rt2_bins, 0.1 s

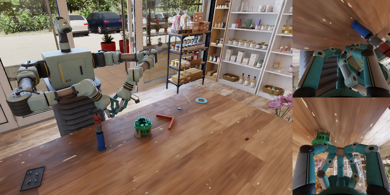R 428 110 911, 1 56 -83, -86 43 28, 21, tips 0 -22 132, 16 7 132, -15 6 132. L 431 123 917, -5 -53 -84, 90 -40 20, 15, tips 0 20 147, 6 -4 141, -16 -12 146. Base. Camera 1252 -254 1460, -72 52 -46, 59 81 -1

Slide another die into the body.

0 128 128 128 128 128 128 220 128 124 130 130 130 129 126 130 129 128 128 128 128 128 128 255 128 128 128 128 128 128 128 128 128 128 128 128
